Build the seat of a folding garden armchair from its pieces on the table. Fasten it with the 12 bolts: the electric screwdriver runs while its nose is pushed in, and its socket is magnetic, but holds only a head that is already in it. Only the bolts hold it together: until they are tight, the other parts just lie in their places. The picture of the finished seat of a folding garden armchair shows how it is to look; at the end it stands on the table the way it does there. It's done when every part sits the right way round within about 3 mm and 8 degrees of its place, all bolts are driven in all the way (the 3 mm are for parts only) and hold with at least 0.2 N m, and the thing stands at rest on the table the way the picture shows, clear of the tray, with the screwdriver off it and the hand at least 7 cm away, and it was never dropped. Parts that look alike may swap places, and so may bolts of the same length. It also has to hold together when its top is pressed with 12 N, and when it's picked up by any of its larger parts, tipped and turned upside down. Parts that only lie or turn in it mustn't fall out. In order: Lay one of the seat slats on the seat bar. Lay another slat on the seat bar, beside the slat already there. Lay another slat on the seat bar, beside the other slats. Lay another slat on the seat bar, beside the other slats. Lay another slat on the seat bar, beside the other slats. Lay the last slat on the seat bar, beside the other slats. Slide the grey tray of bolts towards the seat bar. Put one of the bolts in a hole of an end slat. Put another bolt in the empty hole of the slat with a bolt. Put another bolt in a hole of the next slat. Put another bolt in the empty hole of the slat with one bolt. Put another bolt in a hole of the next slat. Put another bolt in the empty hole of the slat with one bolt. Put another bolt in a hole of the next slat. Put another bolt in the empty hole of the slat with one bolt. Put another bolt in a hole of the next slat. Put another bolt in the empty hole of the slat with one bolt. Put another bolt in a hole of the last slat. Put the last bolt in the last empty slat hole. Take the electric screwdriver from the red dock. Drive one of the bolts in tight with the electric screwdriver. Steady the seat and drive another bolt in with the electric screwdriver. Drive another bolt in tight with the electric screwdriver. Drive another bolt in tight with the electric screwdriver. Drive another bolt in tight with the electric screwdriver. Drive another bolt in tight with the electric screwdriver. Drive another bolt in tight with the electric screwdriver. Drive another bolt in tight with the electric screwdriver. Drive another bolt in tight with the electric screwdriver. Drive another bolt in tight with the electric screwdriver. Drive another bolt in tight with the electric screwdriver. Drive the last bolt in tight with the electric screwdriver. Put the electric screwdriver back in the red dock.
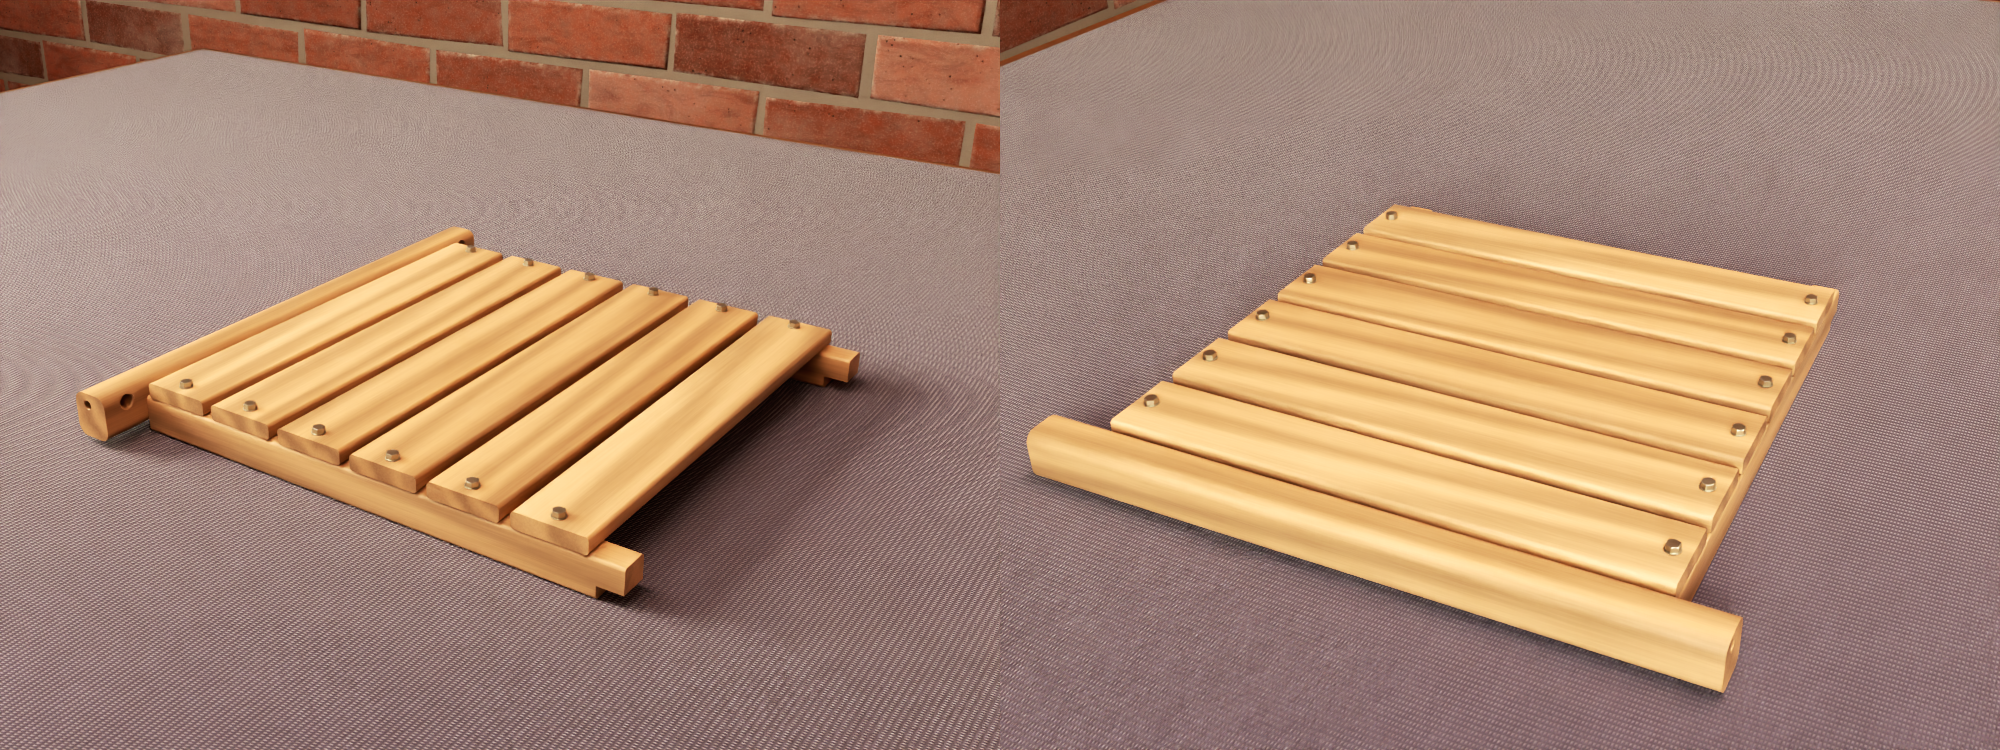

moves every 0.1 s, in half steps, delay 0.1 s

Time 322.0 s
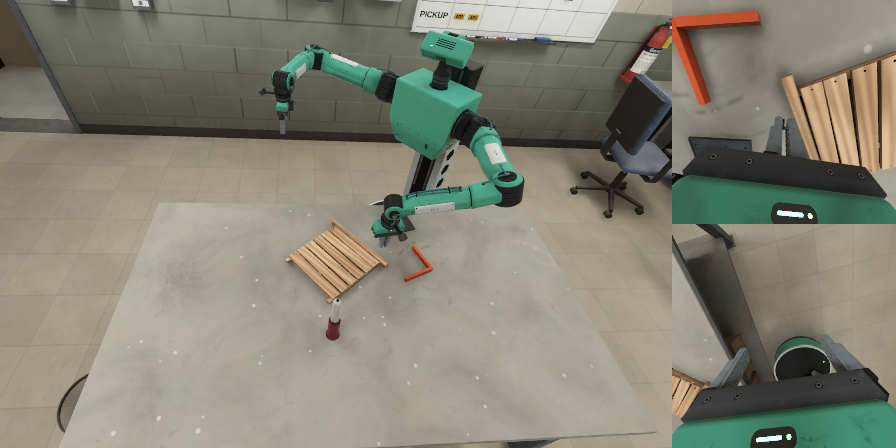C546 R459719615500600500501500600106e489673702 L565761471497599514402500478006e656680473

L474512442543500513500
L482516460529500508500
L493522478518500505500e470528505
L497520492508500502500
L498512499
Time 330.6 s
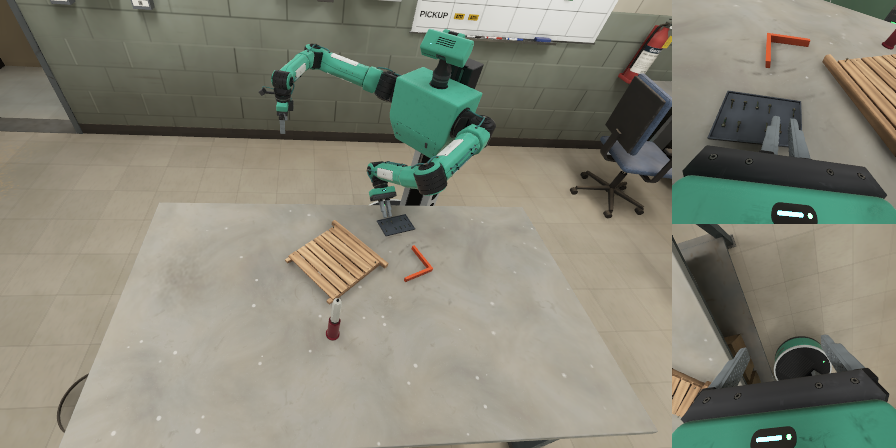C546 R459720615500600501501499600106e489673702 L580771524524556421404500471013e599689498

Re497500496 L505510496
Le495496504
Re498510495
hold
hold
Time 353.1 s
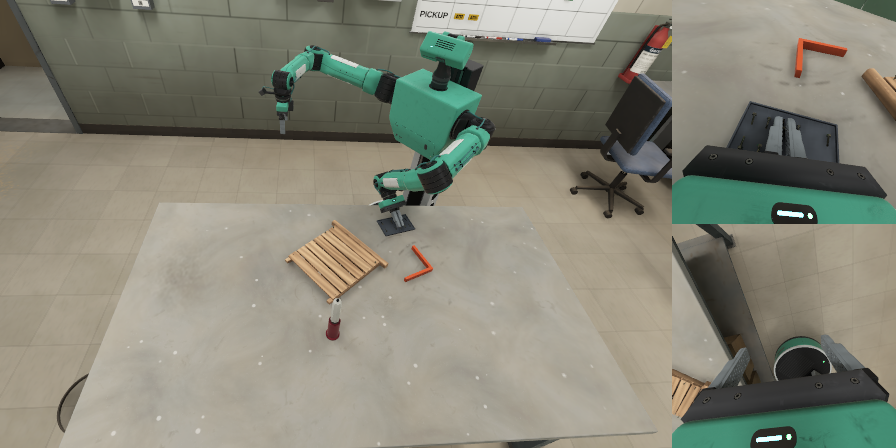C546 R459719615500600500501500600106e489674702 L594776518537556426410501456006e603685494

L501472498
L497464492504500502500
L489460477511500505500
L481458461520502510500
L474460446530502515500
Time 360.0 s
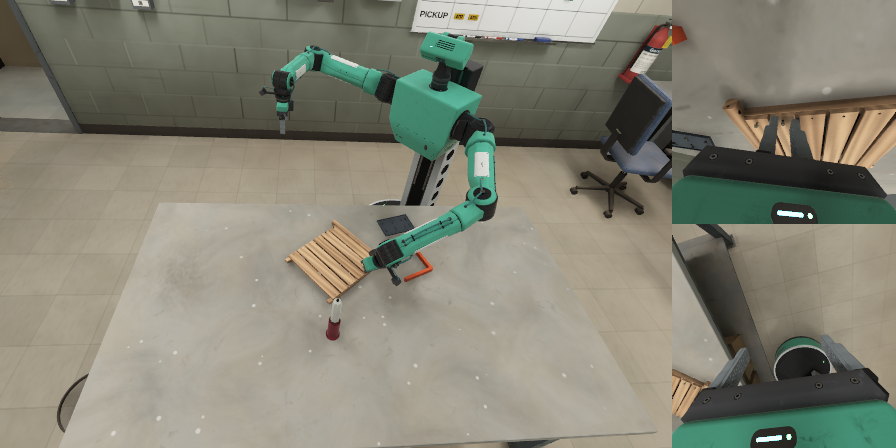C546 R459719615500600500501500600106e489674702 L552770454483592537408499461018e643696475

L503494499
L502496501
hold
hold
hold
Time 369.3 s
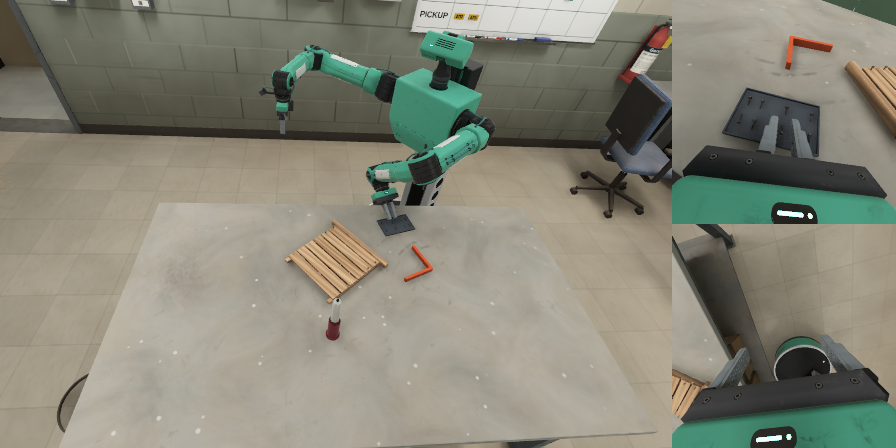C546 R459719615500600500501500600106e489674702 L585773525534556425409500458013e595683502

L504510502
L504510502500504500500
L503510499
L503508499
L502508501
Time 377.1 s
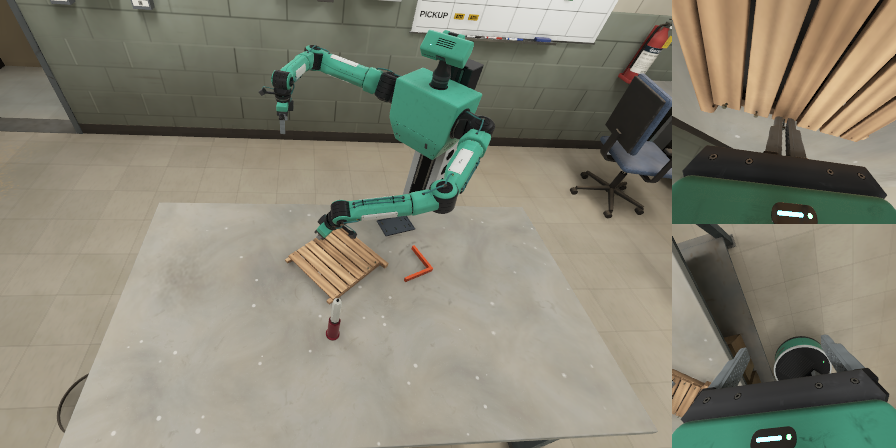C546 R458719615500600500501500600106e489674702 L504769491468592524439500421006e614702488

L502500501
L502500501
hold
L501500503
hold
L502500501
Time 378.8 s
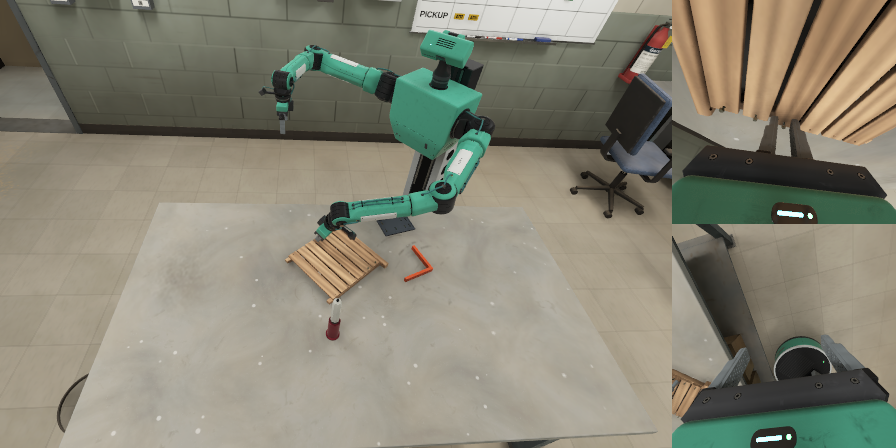C546 R459719615500600500501500600106e489674702 L504771492468592524439500421018e613704489

L503496499
L503492499
L502488501
L504486502
L504488500
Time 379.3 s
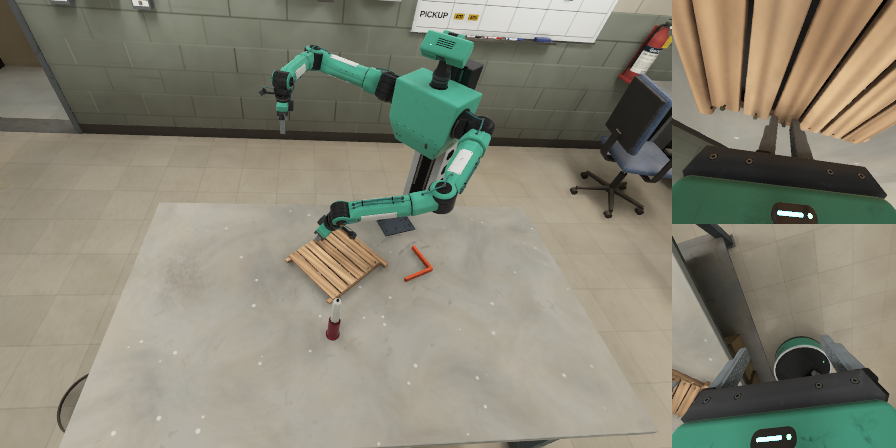C546 R459719615500600500501500600106e489674702 L504770492468592524439500421018e613703489

hold
hold
hold
L502498501
Le494662555
hold
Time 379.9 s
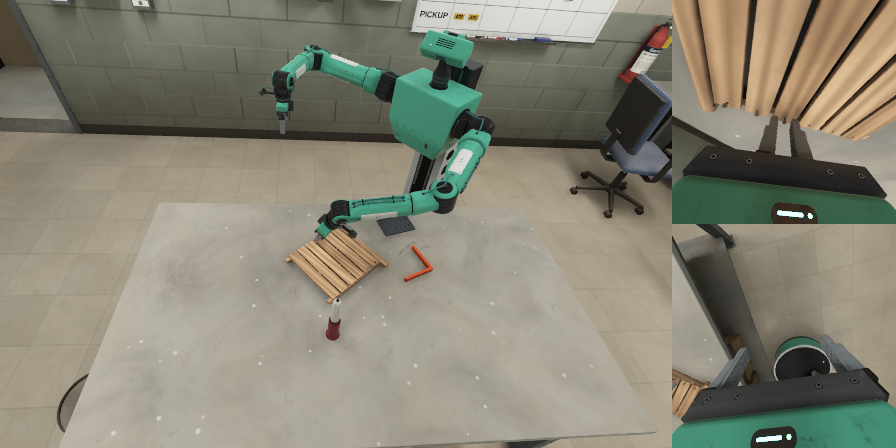C546 R459719615500600500501500600106e489674702 L504768492468592524439500421018e613708490

hold
hold
hold
hold
hold
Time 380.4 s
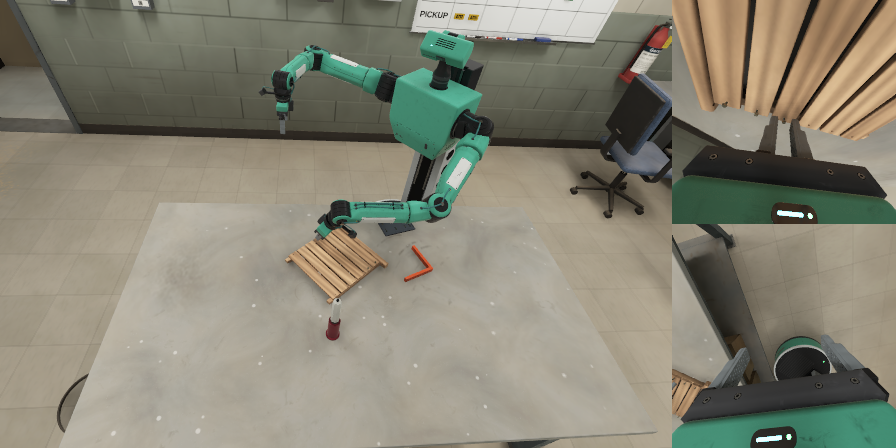C546 R459719615500600500501500600106e489674702 L504769491468592524439500420018e614723495

L502496501
L503492499
L506486496500498500500
L515480488497492496500
L528476476495484493500
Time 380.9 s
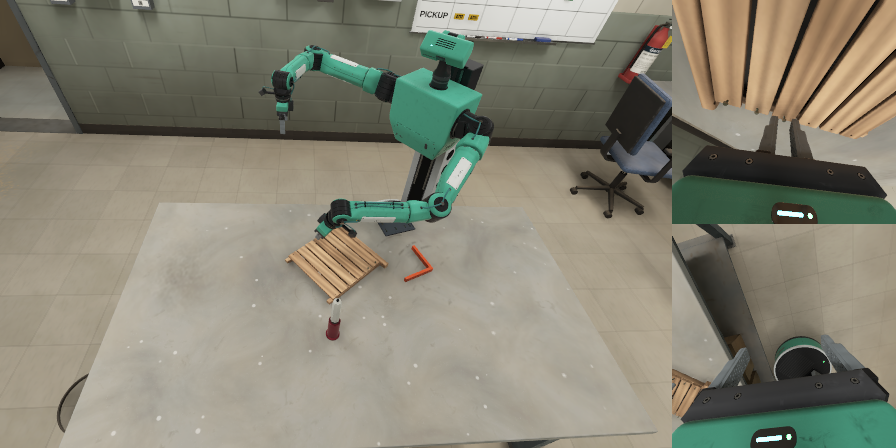C546 R458719615500600500501500600106e489674702 L504767491468592524440500420018e614722494

L545476460493472487500
L561480446489460481500
L579484437490450475500
L590490434492446471503
L593494431495444470500
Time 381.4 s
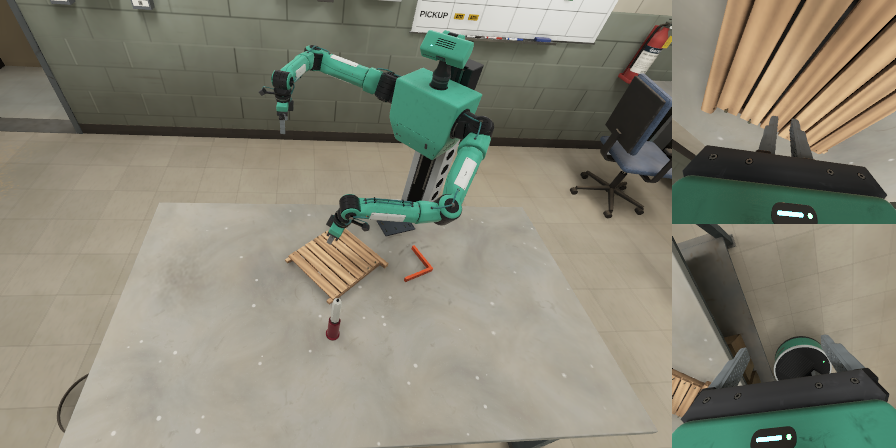C546 R459719615500600500501500600106e489674702 L520762478479598507471500404019e625718487

L593494437497444471500e529480479
L590492451499442475500
L587492470502438479500
L586496490505436482500
L585496505505434487500
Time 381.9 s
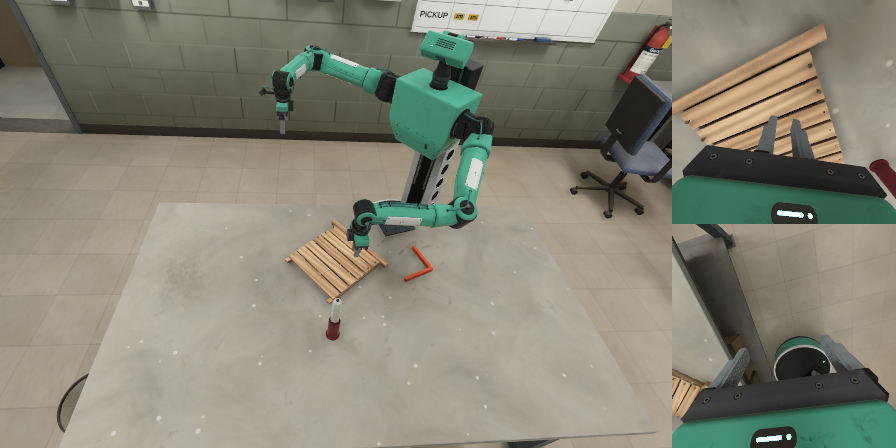C546 R459719615500600500501500600106e489674702 L543761465501600500527500404021e636716481

L582496515505432489500
L582498519506432492500e562516489
L580498523508432493500
L579500526512432490500e567496487
L572502539519436489500e562488489
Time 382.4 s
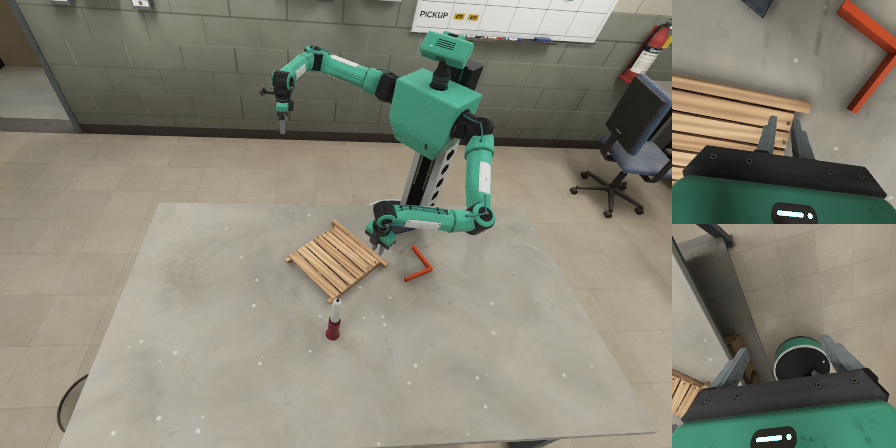C546 R459719615500600500501500600106e489674702 L567760470507599510583500444021e655719478

L566504551526442489500e558490491
L557510569538446488500
L548514583547450488500e550524507
L541514592552452491500
L537512595554452496500
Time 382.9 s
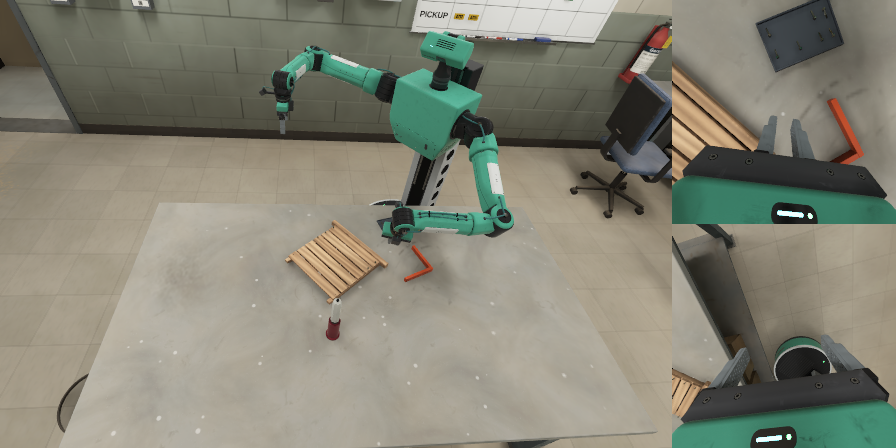C546 R459719615500600500501500600106e489674702 L581763487506591541599500486021e671722479

L535512594553452502500
L532512588551454506500
L525514580546460507500e581536535
L515518568537466510500
L507522553527478509500
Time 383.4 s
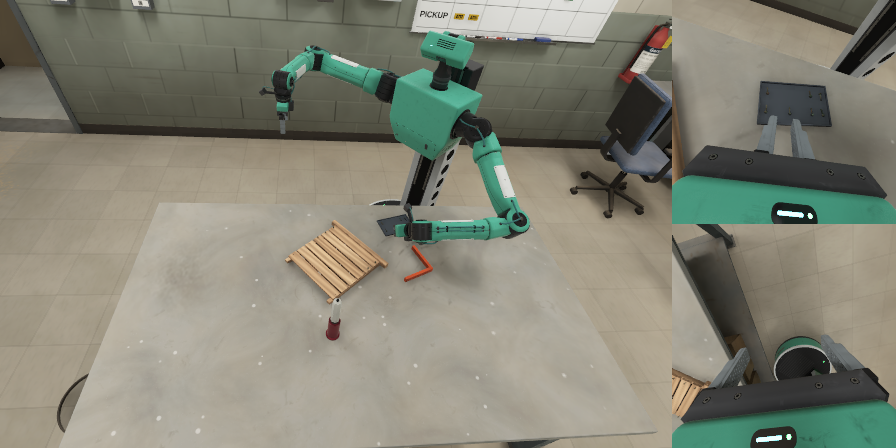C546 R459719615500600500501500600106e489674702 L588767510480565574596500527021e693731486

L502524537515488505500
L500520522507494504500
L498514513
L499506506500500500500
hold
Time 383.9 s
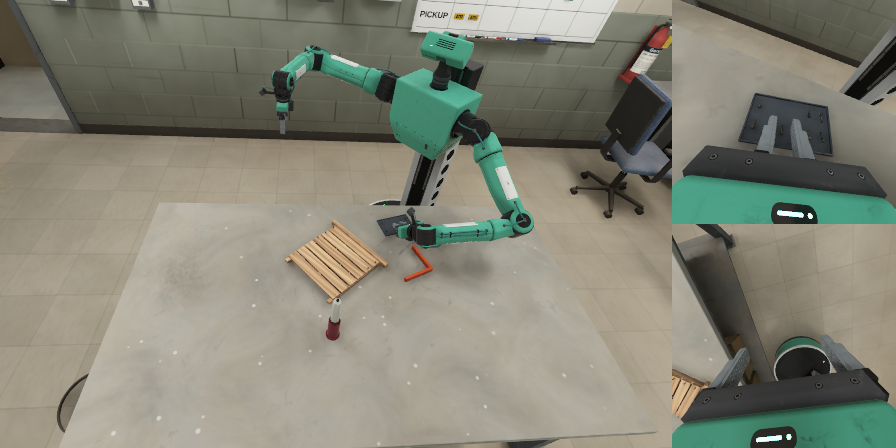C546 R459719615500600501501499600106e489674702 L588772517471556578594500535021e696734489

hold
hold
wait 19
L503500499500500500492
L503504499
L505508498
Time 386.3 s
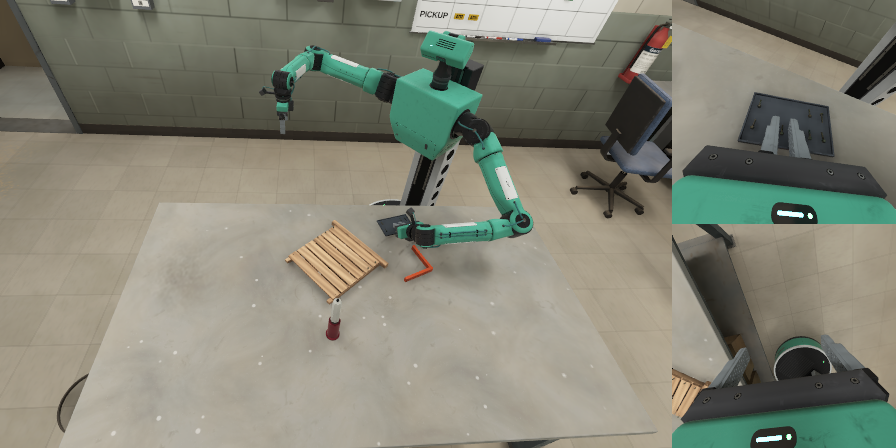C546 R459719615500600501501499600106e489674702 L589773517471556578594500535013e696734489

L505508498
L503508499
L502508501
L501510503
L501510503
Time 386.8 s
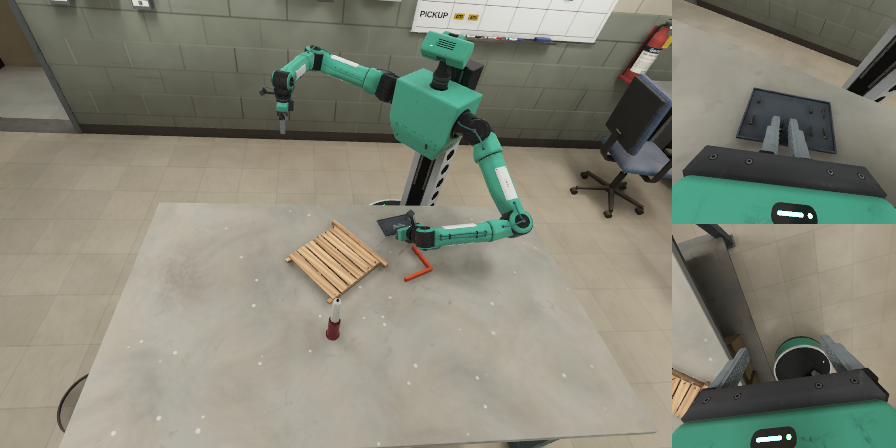C546 R459719615500600501501499600106e489674702 L589776517471556578594500535013e696735490

L502508501
L503508499
L500506500
L502498501
hold
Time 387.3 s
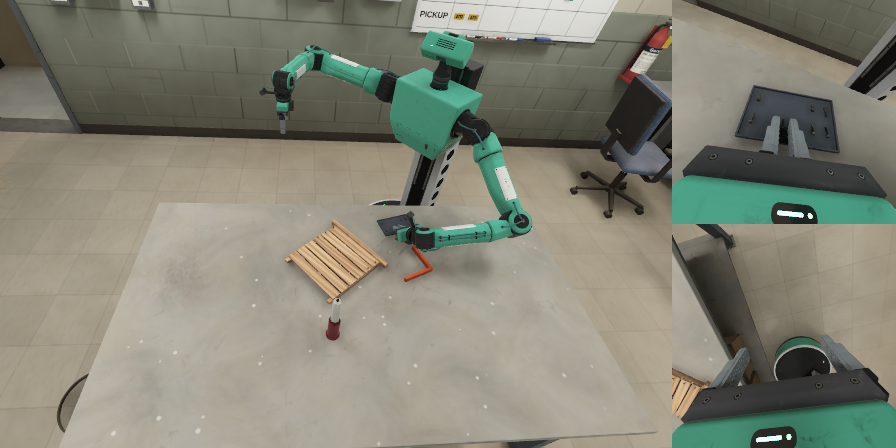C546 R459719615500600500501500600106e489674702 L589776517471556578594500535013e696735490

hold
hold
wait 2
L500498500500500500487
hold
hold
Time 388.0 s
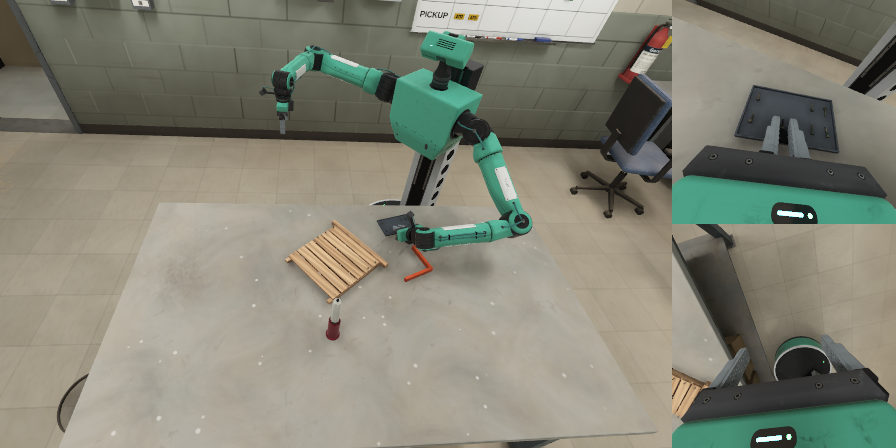C546 R459719615500600501501499600106e489674702 L589776516471556578594500535006e696735490

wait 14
L502496501
L502490501
L501480498
L501472498
L494464490494500499500
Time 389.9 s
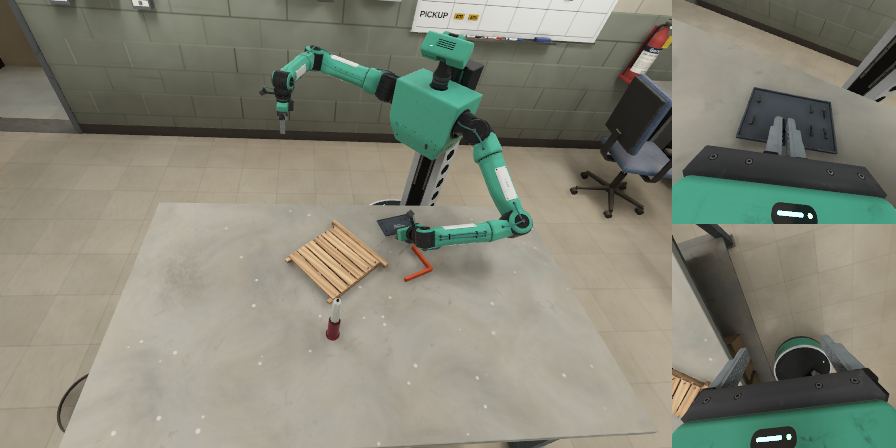C546 R459719615500600501501499600106e489674702 L589773516471556578594500535006e696734489

L485460477485500495500
L472460459476500490500
L459464443466500487500
L450468430459500484500
L448470422455500482500
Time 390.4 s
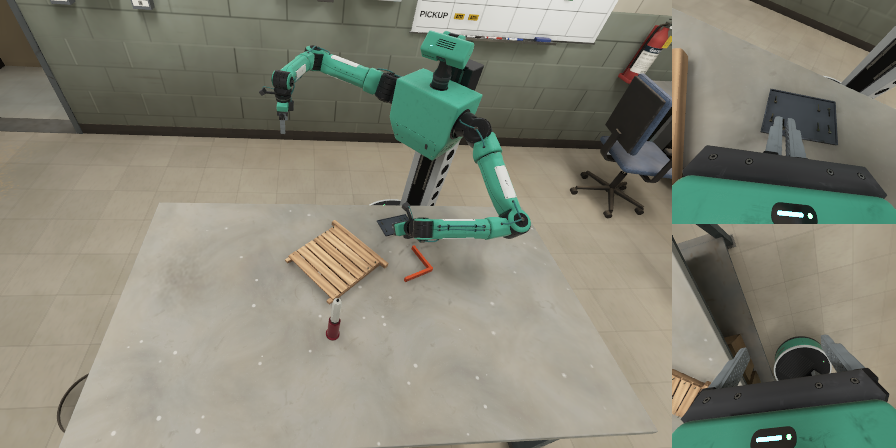C546 R459719615500600501501499600106e489674702 L580763503478576561594499535006e684728483

L446476416453498483500
L445486414451498482500
L443494413450500479500
L441498414450500479500
L442500412447500480500e402462495
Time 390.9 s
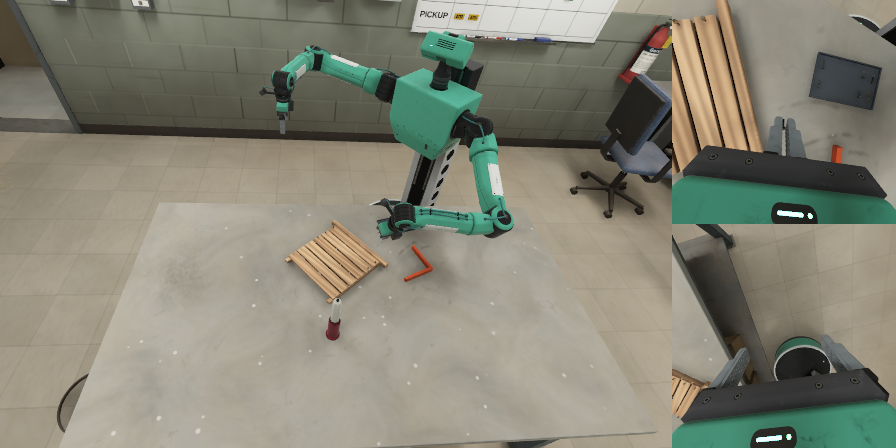C546 R459719615500600501501499600106e489674702 L566760482492596526593497536006e659720478

L442502412447500480500
L442502410449498481500
L445504409449498481500
L450506418455500482500
L458510436463502485500e422478521
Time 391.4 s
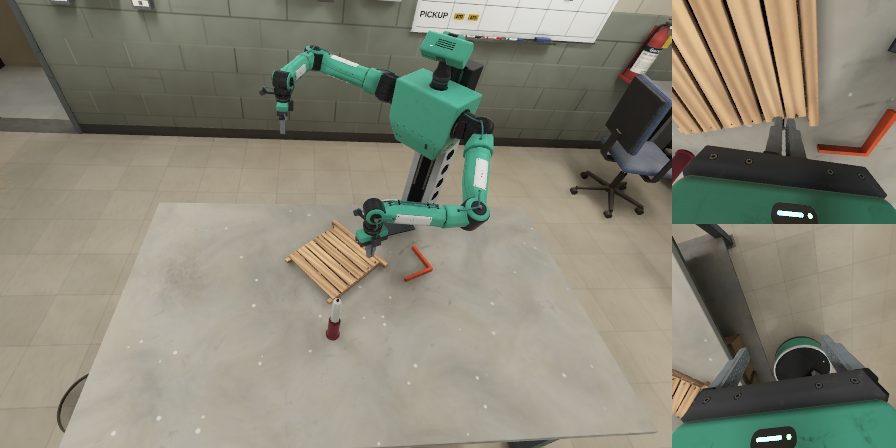C546 R459719615500600501501499600106e489674702 L549761456513597478592497539006e634711480

L472516454471500490500
L487522473483500494500
L496522489
L499518497
L502510501
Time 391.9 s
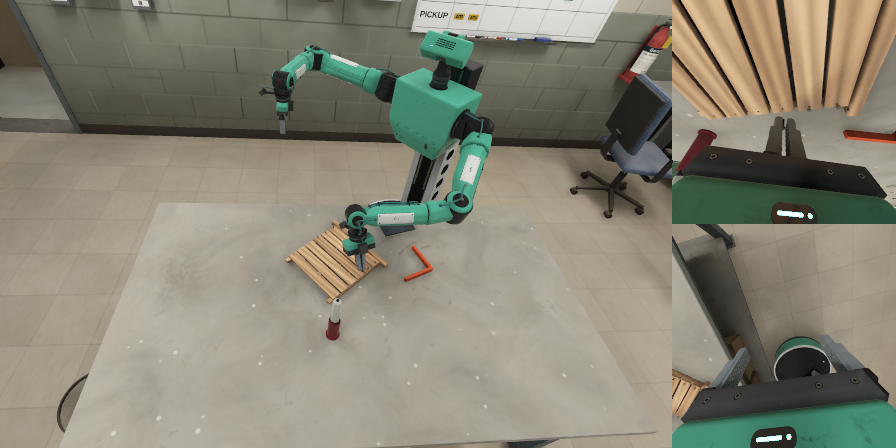C546 R459719615500600500501500600106e489674702 L544765449518592465592497539006e626711483

hold
hold
hold
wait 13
L500502500
L496506503
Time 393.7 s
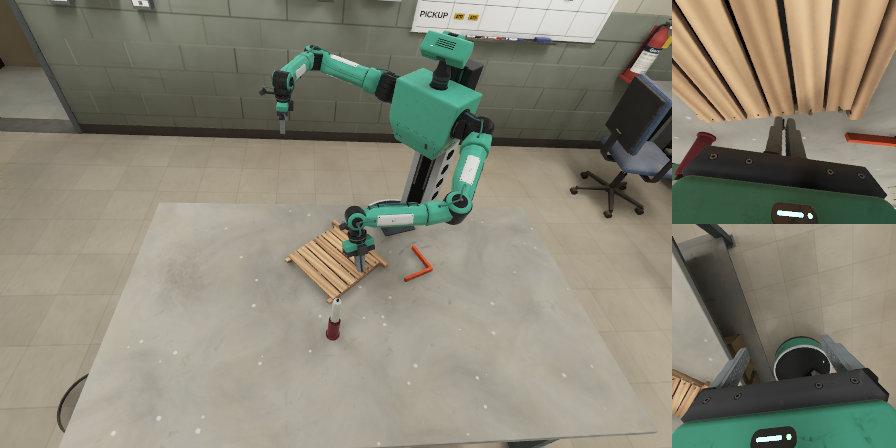C546 R459719615500600500501500600106e489674702 L544766449518592465592497539006e626711483

L498508504
L502506501
L503506499
L503508499
hold
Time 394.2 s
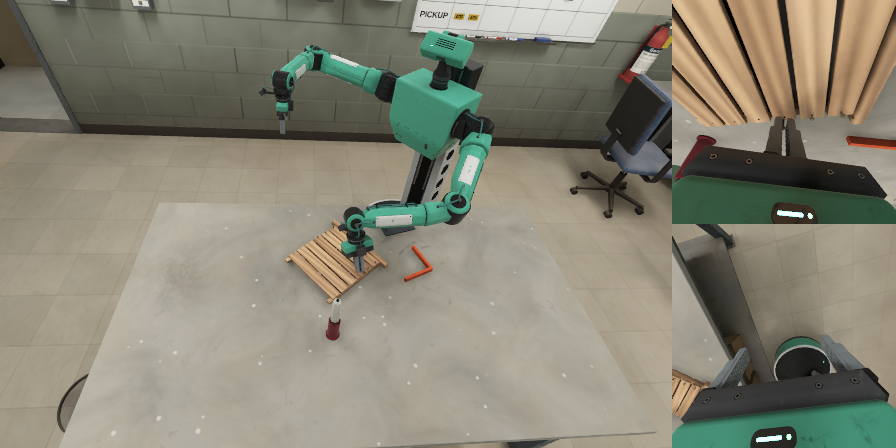C546 R459719615500600500501500600106e489674702 L543769450518592465592497539006e625712484

L504502500
hold
L504500497
hold
L503500499
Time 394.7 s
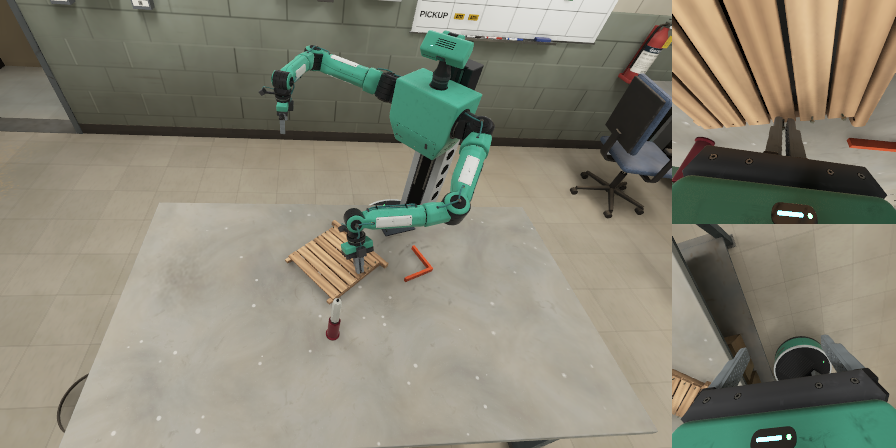C546 R459719615500600500501500600106e489674702 L544770449518592465592497539006e626713484

hold
L504500500
L504502497
L503502499
L502504501
L502504501
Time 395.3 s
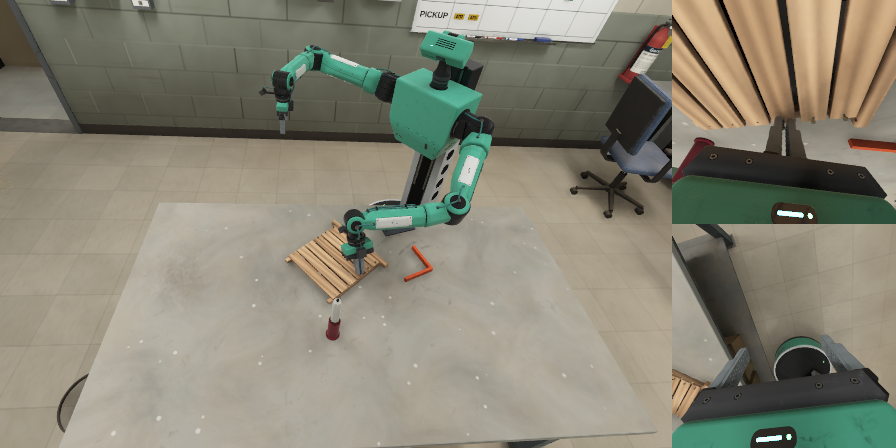C546 R459719615500600500501500600106e489674702 L544770449518592465592497539006e626713484

L504502502
L504500502
hold
L503498499498500499515
L503498499498500499512
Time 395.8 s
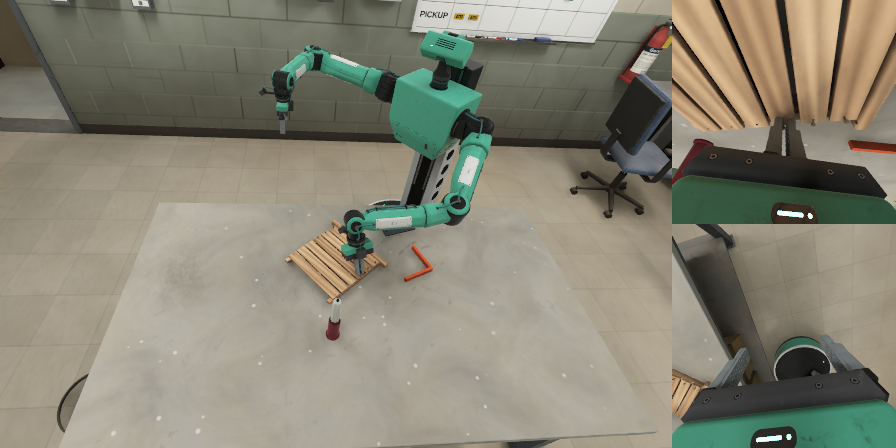C546 R459719615500600500501500600106e489674702 L544771449519592464592497539006e626713484

hold
L502498501
hold
L502496501
L503490499
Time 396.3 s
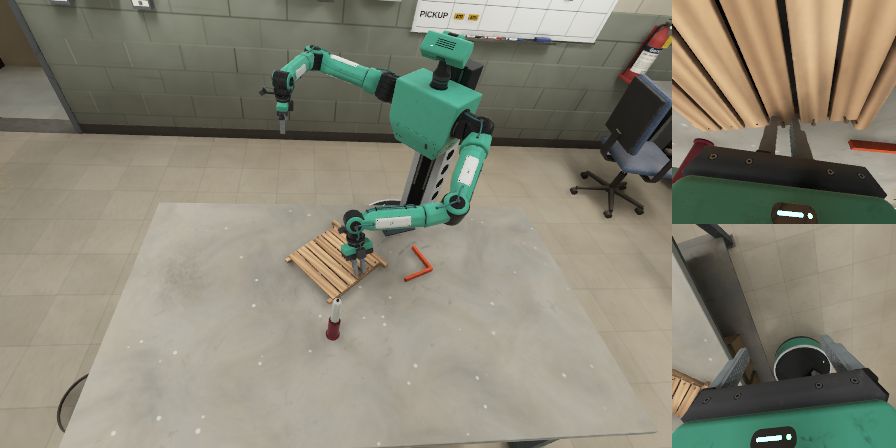C546 R459719615500600500501500600106e489674702 L544771449519591464592496539018e625713484

L503486499
L502486501
hold
L504496500
L504498500
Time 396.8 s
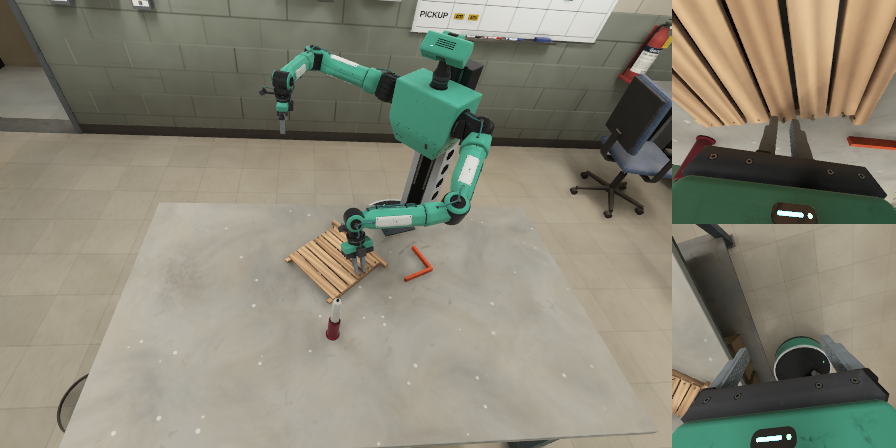C546 R459719615500600500501500600106e489674702 L543769449519591464592497539018e626712484

hold
Le474646572
hold
L517508497503496499500
hold
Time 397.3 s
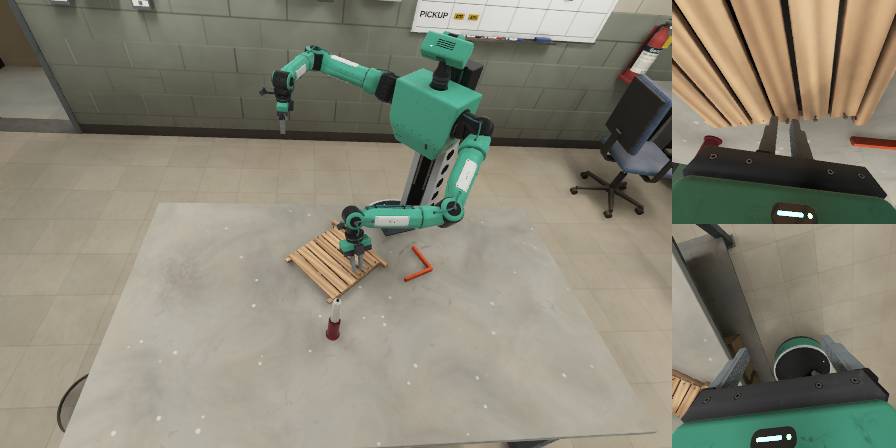C546 R458720615500600500501500600106e489674702 L543768450518592465592497539018e623730493

hold
hold
hold
L503494499
L504484500
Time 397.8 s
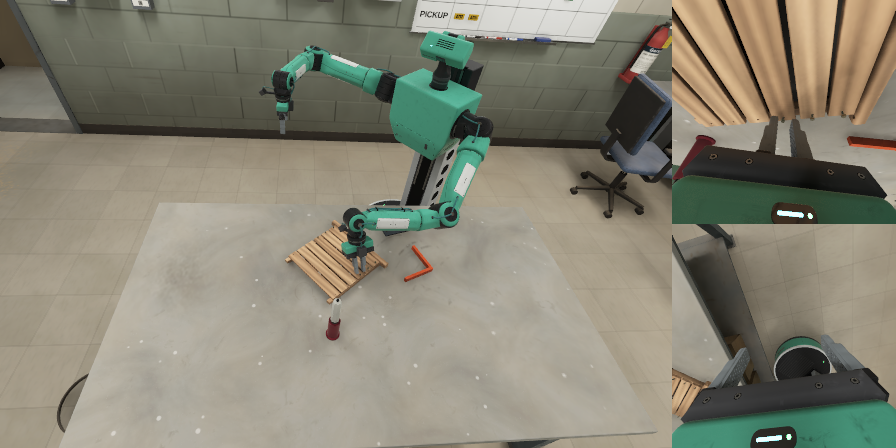C546 R458719615500600500501500600106e489674702 L544768449518592465592497539018e623731493

L504466502
L504448502
L501426503
L503410504
L501398503
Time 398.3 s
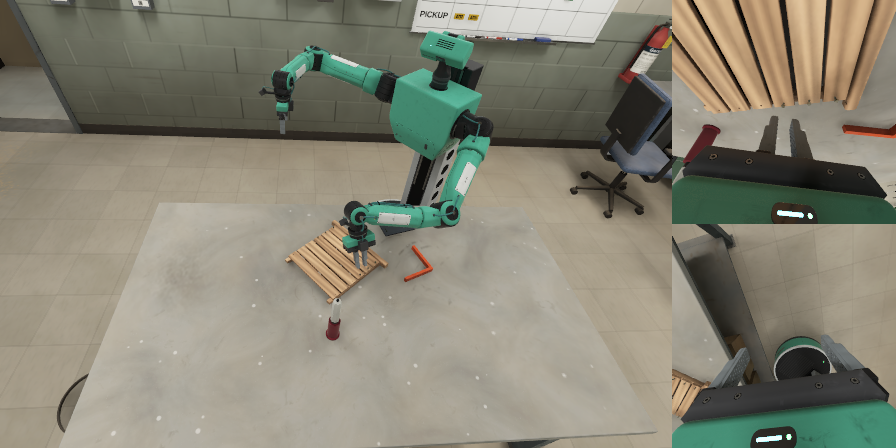C546 R459719615500600500501500600106e489674702 L544752450518592464592497539018e622725491

L502396501e486442484
L506398510504500502500e503416468
L518408522511500505500e526400457
L534420540521500508500e548406455
L546432555528500512500e561424459
